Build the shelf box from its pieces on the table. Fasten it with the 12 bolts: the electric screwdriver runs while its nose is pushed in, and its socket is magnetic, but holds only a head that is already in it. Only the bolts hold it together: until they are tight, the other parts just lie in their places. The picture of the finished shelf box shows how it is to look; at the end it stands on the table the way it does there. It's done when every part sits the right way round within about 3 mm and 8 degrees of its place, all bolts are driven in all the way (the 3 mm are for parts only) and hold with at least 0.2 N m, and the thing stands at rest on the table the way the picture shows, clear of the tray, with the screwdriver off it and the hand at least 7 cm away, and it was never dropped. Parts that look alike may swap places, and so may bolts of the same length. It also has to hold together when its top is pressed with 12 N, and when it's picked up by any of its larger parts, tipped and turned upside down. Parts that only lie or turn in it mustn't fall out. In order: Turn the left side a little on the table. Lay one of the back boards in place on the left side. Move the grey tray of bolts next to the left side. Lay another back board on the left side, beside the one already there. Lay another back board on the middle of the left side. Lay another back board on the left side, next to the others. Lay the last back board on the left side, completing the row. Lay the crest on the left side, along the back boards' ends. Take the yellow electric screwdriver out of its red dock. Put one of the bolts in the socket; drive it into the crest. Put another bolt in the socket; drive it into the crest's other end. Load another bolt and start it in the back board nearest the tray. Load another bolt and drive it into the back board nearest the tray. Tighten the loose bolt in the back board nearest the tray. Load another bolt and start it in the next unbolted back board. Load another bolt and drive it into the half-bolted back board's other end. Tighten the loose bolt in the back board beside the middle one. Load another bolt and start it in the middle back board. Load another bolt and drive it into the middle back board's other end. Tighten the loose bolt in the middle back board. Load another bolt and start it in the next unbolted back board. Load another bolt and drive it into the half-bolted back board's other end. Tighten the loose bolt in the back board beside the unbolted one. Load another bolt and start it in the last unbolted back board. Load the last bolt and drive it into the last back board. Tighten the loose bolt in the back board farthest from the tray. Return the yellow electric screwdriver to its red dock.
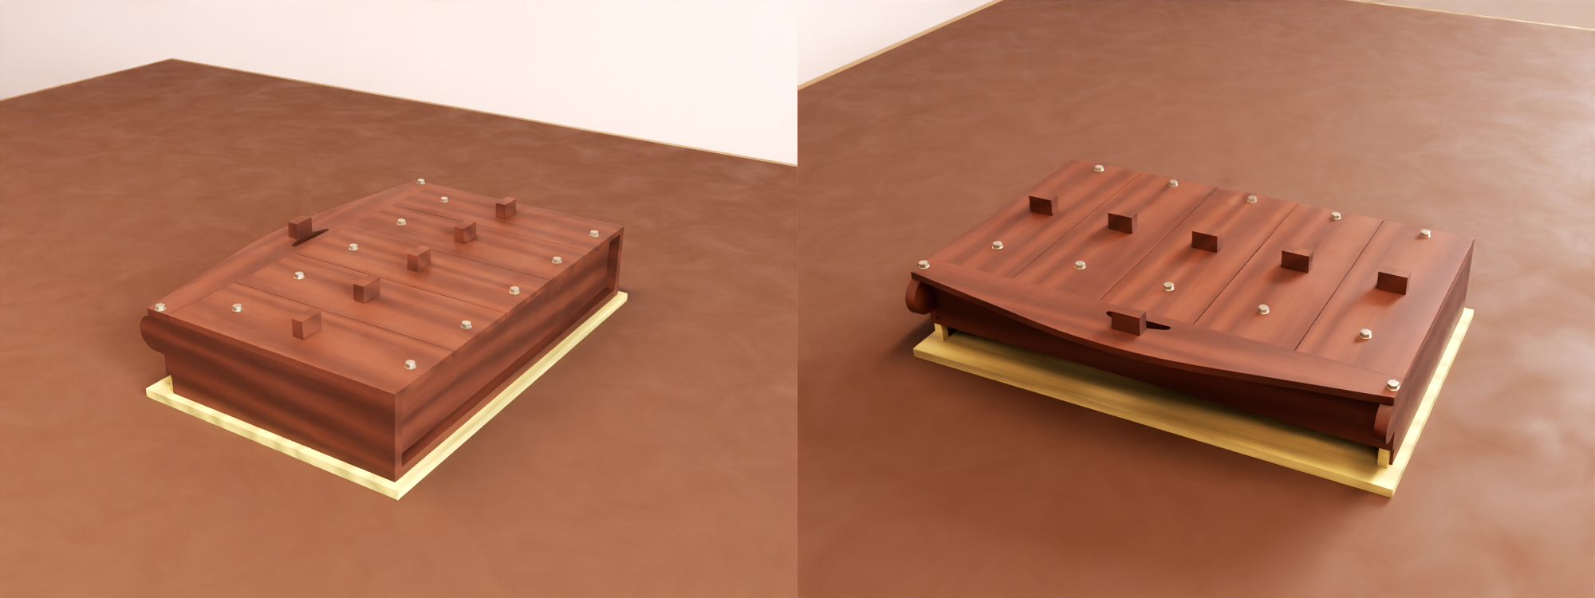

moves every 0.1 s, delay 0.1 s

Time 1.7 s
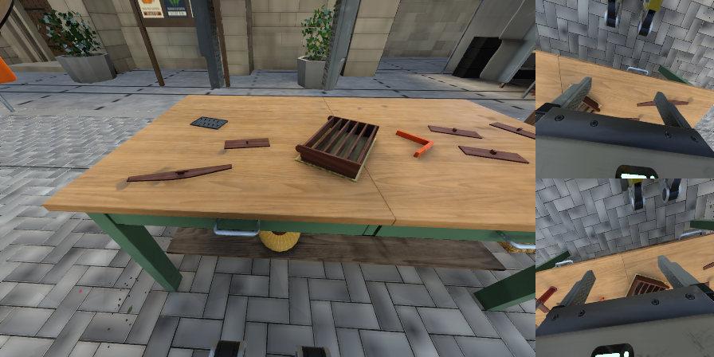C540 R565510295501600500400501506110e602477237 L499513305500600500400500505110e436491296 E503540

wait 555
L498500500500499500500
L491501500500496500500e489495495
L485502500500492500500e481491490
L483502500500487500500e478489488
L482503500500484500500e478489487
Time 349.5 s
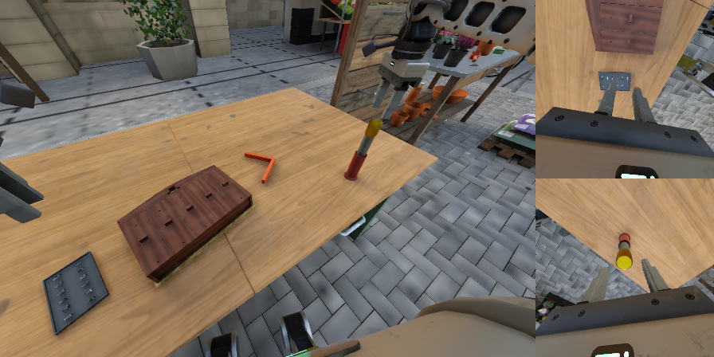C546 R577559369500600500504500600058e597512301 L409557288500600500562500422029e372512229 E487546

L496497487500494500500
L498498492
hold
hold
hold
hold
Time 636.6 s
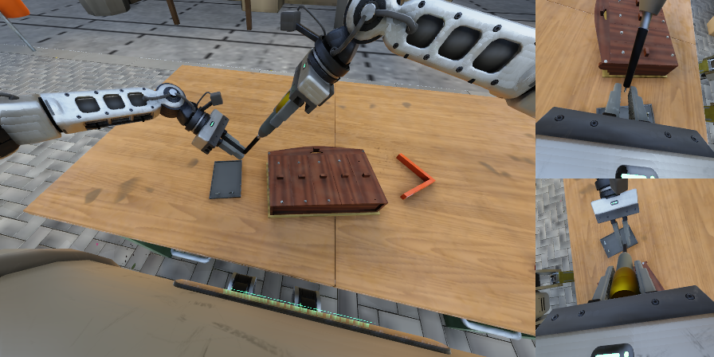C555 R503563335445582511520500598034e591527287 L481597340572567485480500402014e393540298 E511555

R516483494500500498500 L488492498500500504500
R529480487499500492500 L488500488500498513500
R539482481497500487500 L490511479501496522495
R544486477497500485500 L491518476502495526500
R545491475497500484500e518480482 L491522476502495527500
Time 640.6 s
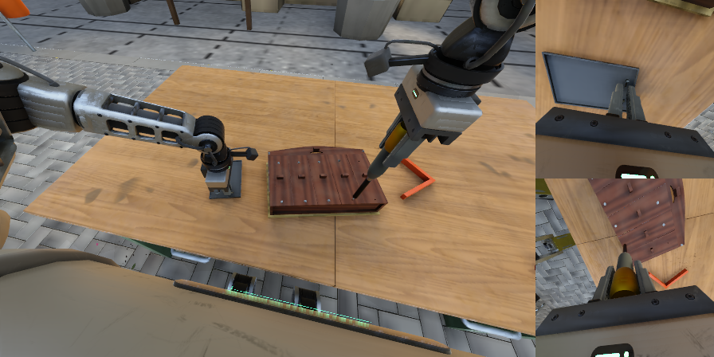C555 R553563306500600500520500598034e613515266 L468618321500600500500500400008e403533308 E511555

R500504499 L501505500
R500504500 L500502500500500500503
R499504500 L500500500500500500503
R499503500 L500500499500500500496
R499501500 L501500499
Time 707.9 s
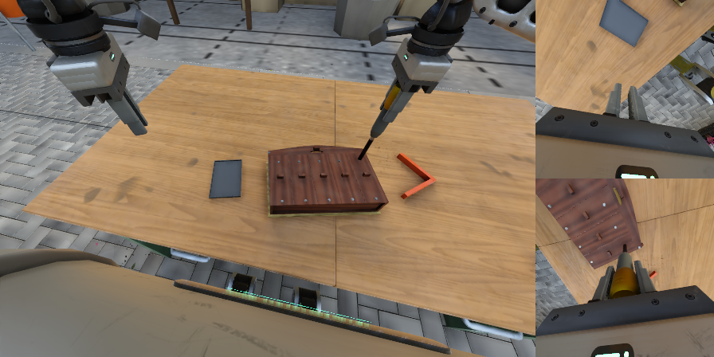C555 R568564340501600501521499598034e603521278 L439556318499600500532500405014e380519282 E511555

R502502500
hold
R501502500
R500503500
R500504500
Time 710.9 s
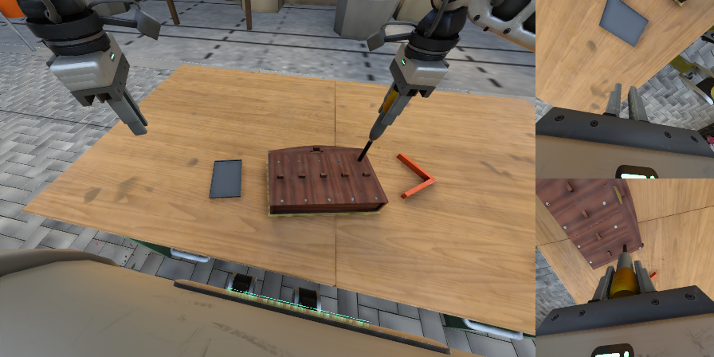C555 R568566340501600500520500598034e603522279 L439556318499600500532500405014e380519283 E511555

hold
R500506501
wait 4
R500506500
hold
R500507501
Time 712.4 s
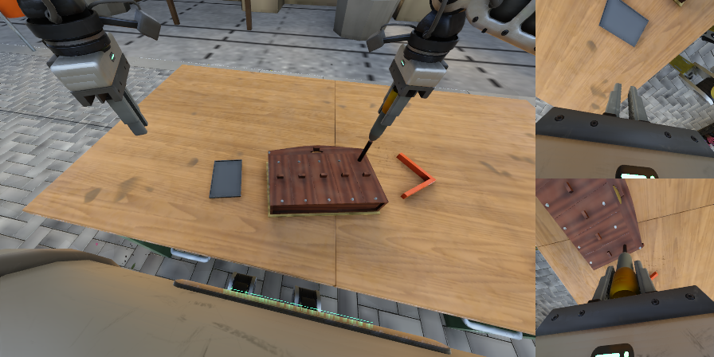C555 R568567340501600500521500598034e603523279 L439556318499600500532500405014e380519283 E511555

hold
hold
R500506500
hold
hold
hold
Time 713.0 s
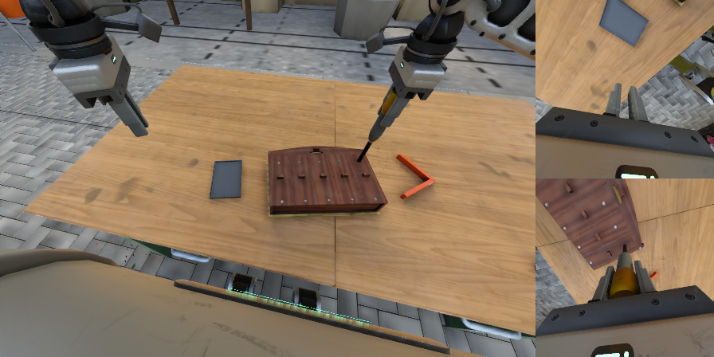C555 R568567340501600500521500598034e603524279 L439557318499600500532500405014e379520282 E511555

R500503501500497501500
R500499501500495501500
R500494501500496501500
R499491501500498500500
R499491500
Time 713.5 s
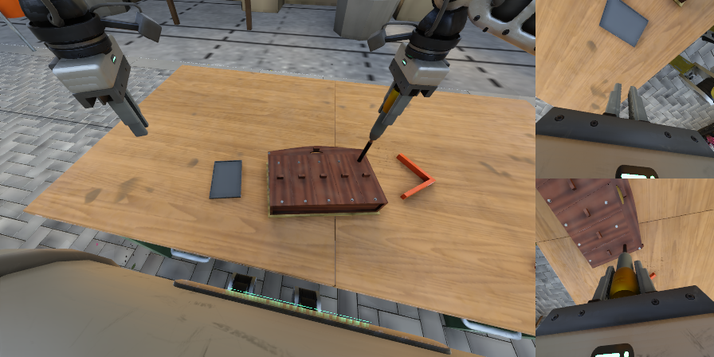C555 R568566340501600500515500599034e603523279 L439557318499600500532500405014e379520282 E511555

hold
R500498500
hold
hold
hold
hold
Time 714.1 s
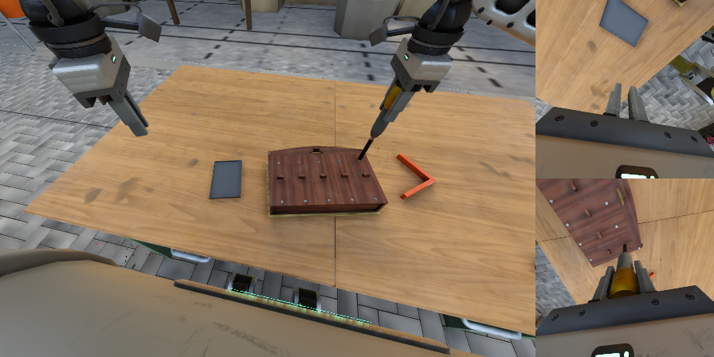C555 R568564340501600500515500599034e602522279 L439557318499600500532500405014e379520282 E511555

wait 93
R501493499
R503484498
R511475494
R524471487500499500500e513484485
R535472482500498500500e519482477
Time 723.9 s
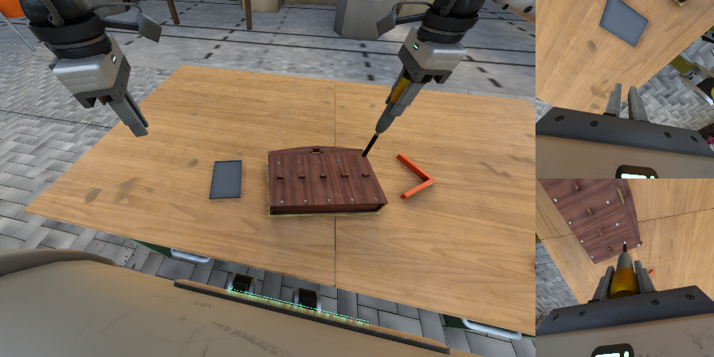C555 R570558339501600500515500599034e603520278 L439557318499600500532500405014e379520282 E511555

R540476479e521483472
R542481479500499500500e520486471
R545484480500498500500
R546486480
R546488479499499500500
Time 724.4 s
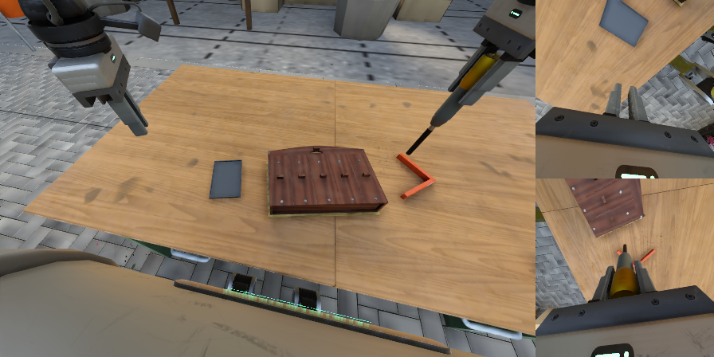C555 R591546328501600500512500599034e614512263 L439556318499600500532500405014e379520282 E511555

R545491478499499500500
R546494478500498500500
R545499478
R542505480500499500500
R532510485
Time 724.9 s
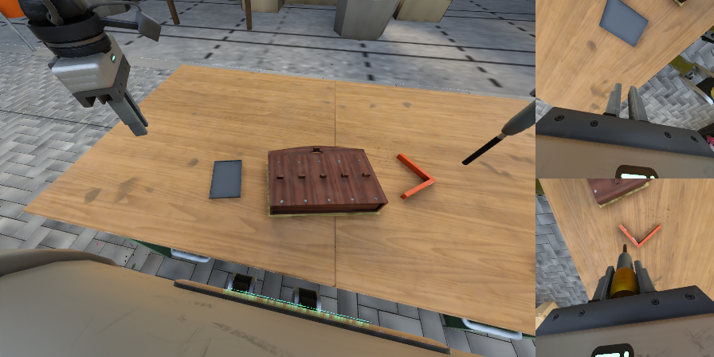C555 R616543316500600500510500600034e621514250 L439556318499600500532500405014e379520282 E511555

R519514491500499499500e505504487
R508512497
R502505499
hold
hold
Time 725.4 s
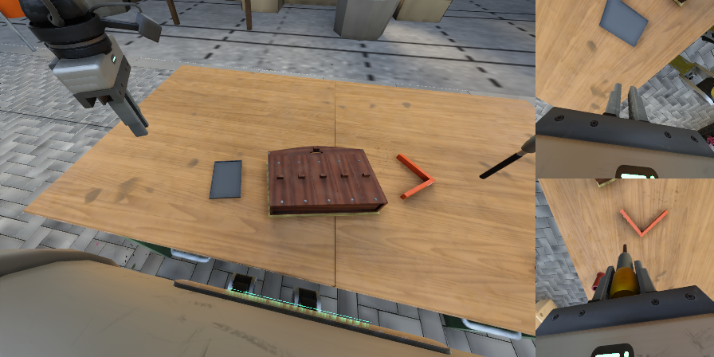C555 R626549311501600500508500600034e624517244 L439557318499600500532500405014e379520282 E511555

hold
B499500499
R502499497500501500500 L502500501 B492500491
R507499489500502500500 L508500504500502500500 B480500476
R513498479500504500500 L515499506500504500500 B471501466
R514497478501504500500 L515498505501505500500 B472501468
R504498493 L504500502500502500500 B484500482
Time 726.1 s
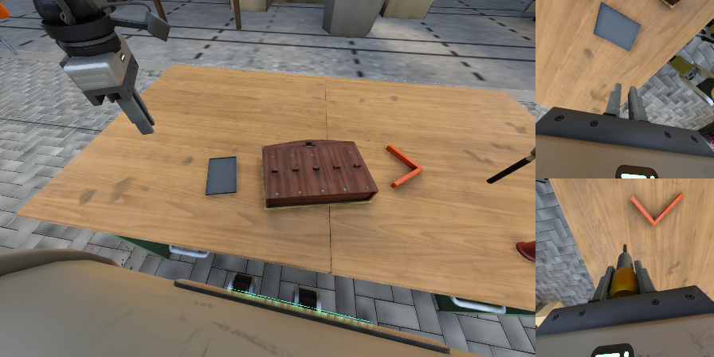C555 R629549307501600499512501599034e625518240 L442557320499600500529500404014e382519286 E511555

R490499514499498500500 L490502497500497499500 B490500501
R481501530499494500500 L480502493500494499500 B483500518
R477499530500493500500 L476500487500494500500 B475500525
R482496518501495500500 L482498486500495500500 B476500521
R495499506 L496499496500498500500 B488500510
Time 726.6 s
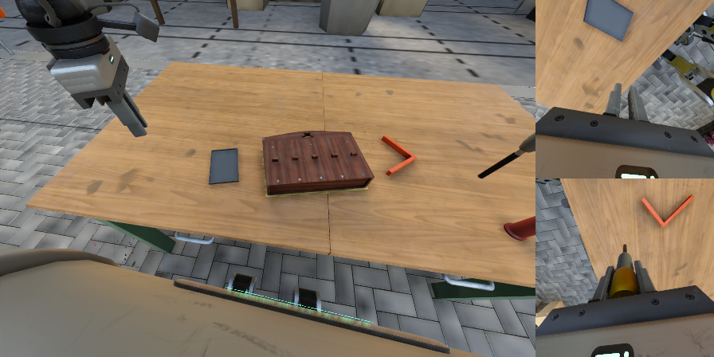C555 R625549314500600499507501600034e623517246 L437557317500600500533500406014e378520280 E511555

R508502495500502500500 L508501506500502500500
R512501489500503500500 L512501508500503501500
R507498490500502500500 L508500504500502501500
R502497494 L502499501500501500500
R500499499 L500500501
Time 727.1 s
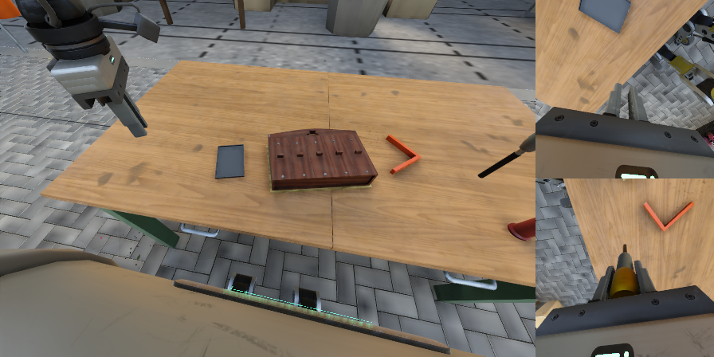C555 R626549312500600500508500600034e623517244 L439557318499600500532501405014e379520282 E511555

hold
hold
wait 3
E495499
E475494
E443486
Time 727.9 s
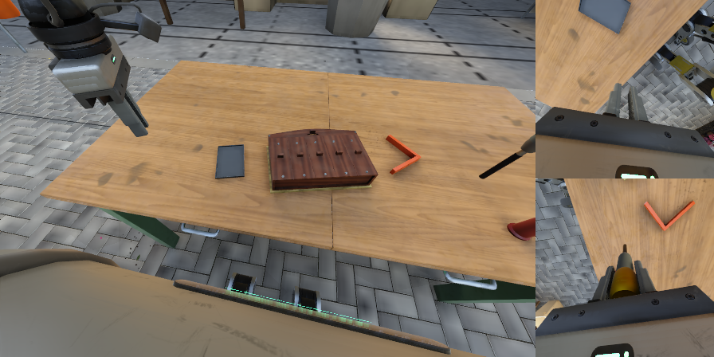C555 R626549312501600500508500600034e624517244 L438557318500600500532500405014e379520282 E511555

E409478
E383471
E371468
E374469
E393473
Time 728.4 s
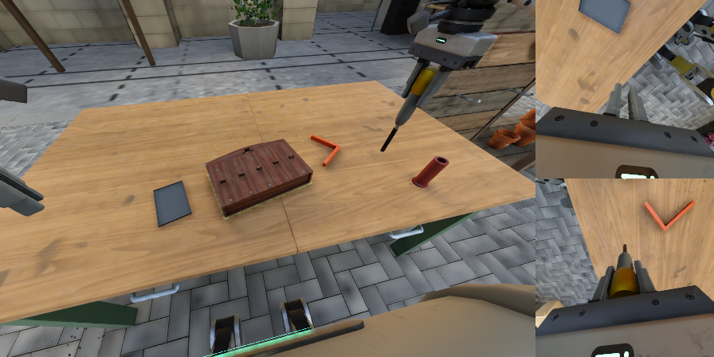C548 R576551360501600500462500592034e605519298 L406559280499600500572500430014e370522221 E484548

E426481
hold
hold
hold
hold
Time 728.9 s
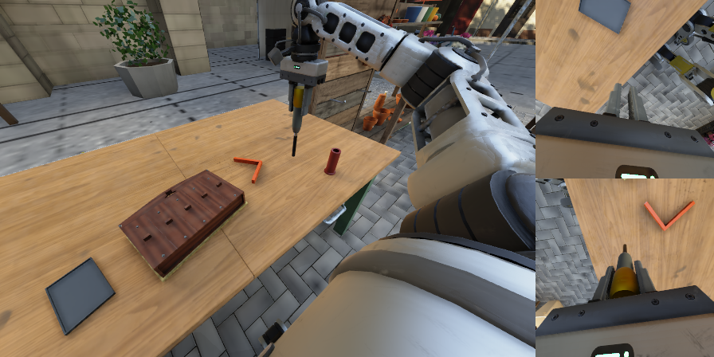C543 R520553379501600500429500571034e570521333 L394561240499600500593500463014e383524171 E462542

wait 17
R501498500
R505492502500501500500
R511485505500503500500
R521482509500506500500
R531484514500508500500
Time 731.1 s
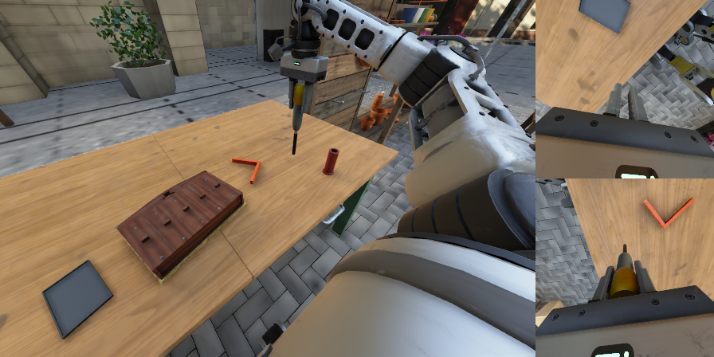C542 R522550380500600500430500572034e570521333 L394561240499600500593500464014e383524171 E461542

R539489517500509500500
R542493518500509500500
R541497519500510500500
R541500520501510500500
R541504519501509499500
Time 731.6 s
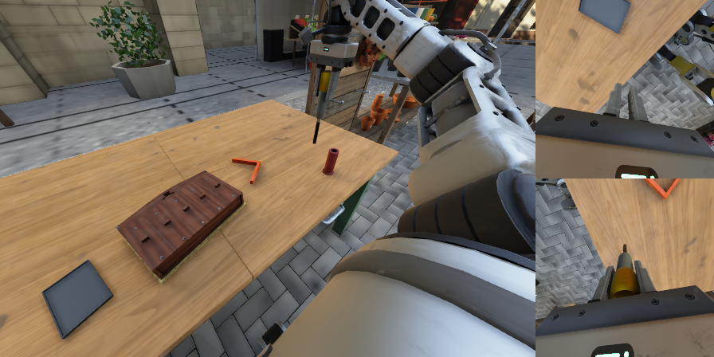C542 R542545389500600499443500582034e573520332 L394561240499600500593500464014e383524171 E461542

R541508518500509499500
R537512518500509500500
R531514516500508499500
R521515510501506499500
R511514505
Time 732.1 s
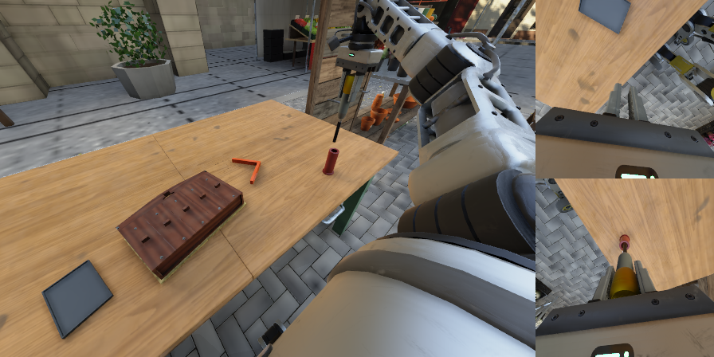C542 R563550398500600499458501591034e572520332 L394561240499600500593501464014e383524171 E461542

R504508502
R500502500500500500500
hold
hold
R500499500
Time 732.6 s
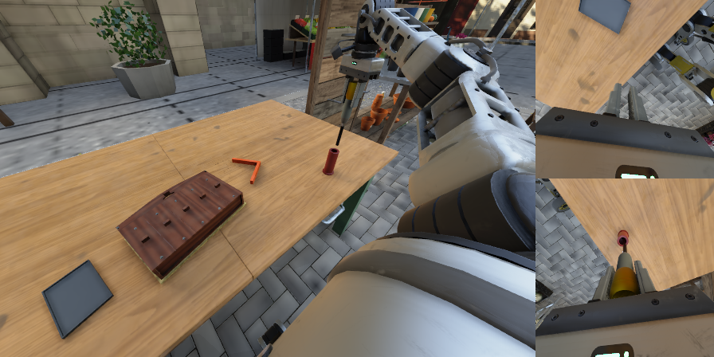C542 R566555399500600500461500592034e574521332 L394561240499600500593500464014e383524171 E461542

hold
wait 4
R498502498
R497507496
R497513495
R497517496
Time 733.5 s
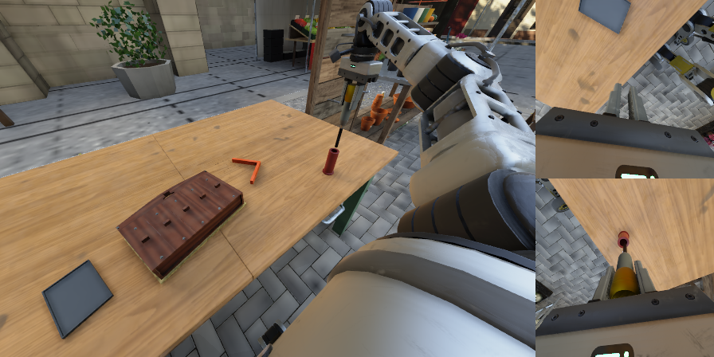C542 R565557398501600500460500592034e575522331 L394561240499600500593500464014e383524171 E461542

R498521497
R501526498
R501529499
R501529500
R500527500
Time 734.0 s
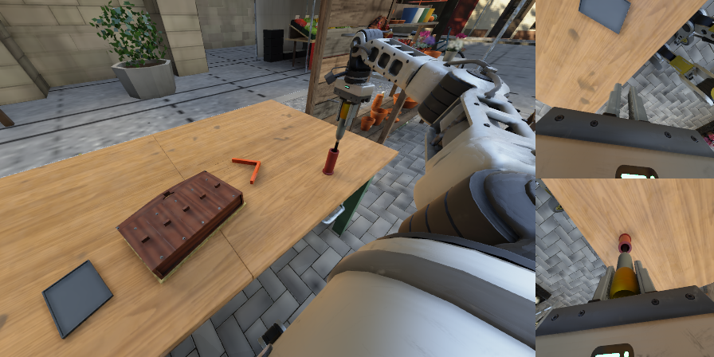C542 R564571397501600500460500592034e580528329 L394561240499600500593500464014e383524171 E461542

R500526500
R500521500
R500515500
R500510500
R500508500
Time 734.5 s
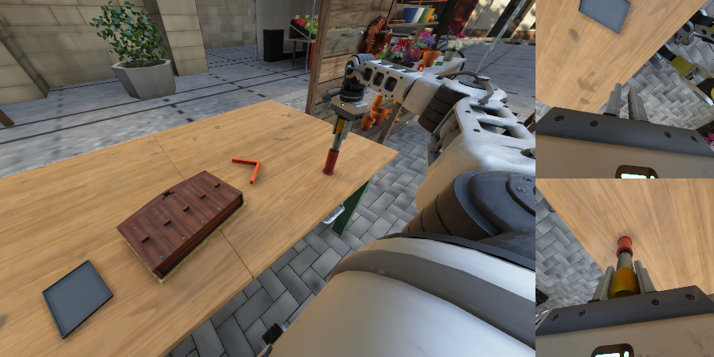C542 R564583397500600500460500592034e581531328 L394561240499600500593500464014e383524171 E461542

R501505500
hold
hold
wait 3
R502501501500501499524
hold
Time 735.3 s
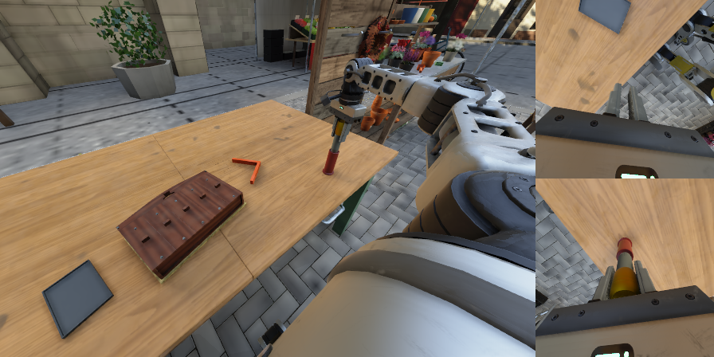C542 R564585397500600500460500592034e581532328 L394561240499600500593500464014e383524171 E461542

hold
hold
R500496499
R500487499
R501477500
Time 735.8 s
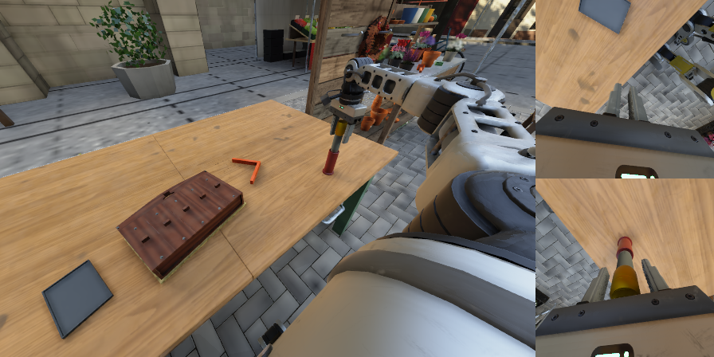C542 R565584397501600500461500592058e581531328 L394561240499600500593500464014e383524171 E461542

R501467500
R500461499e496487502
R499461500
R499465501
R500473501
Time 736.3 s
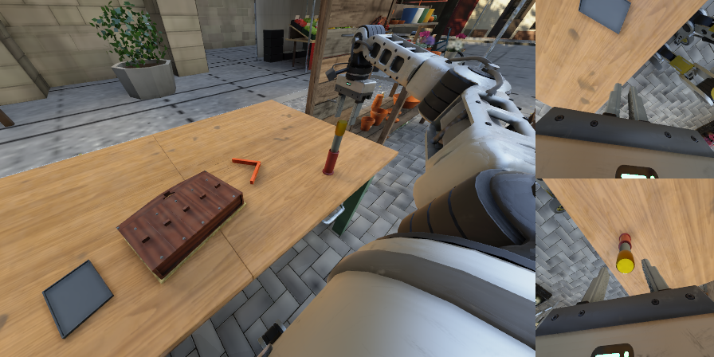C542 R565565397500600500461500592058e580526329 L394561240499600500593501464014e383524171 E461542

R500482501
R500492500
hold
hold
hold
